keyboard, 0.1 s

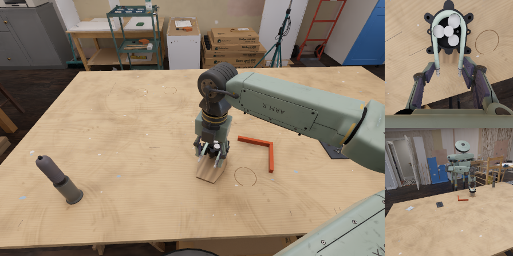R 53 452 363, -1 100 -1, 92 1 -39, 61. Base. Camera 555, 0 68 73, 100 0 0

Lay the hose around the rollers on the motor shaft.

> f1 x9
